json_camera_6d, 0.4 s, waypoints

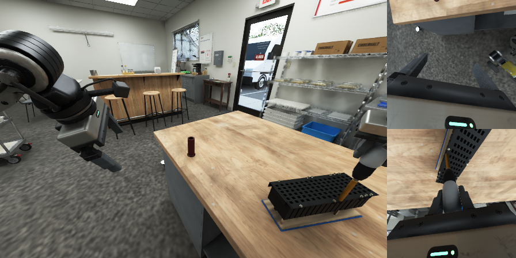R 448 69 323, 30 67 68, -71 -32 63, 35. L -197 44 330, 10 62 77, 31 72 -62, 108. Base. Camera 478, 0 -89 -45
{"right": {"position": [0.448, 0.069, 0.323], "rotation": [-0.636, 0.670, -0.382, -0.710, -0.315, 0.630], "gripper": 0.035}, "left": {"position": [-0.197, 0.044, 0.330], "rotation": [0.945, -0.304, 0.119, 0.310, 0.720, -0.621], "gripper": 0.108}, "base": [0.000, 0.000, 0.000]}

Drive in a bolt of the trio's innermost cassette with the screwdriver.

{"right": {"position": [0.453, 0.056, 0.317], "rotation": [-0.639, 0.665, -0.386, -0.709, -0.316, 0.630], "gripper": 0.025}, "left": {"position": [-0.197, 0.044, 0.330], "rotation": [0.948, -0.299, 0.112, 0.301, 0.721, -0.624], "gripper": 0.108}, "base": [0.000, 0.000, 0.000]}
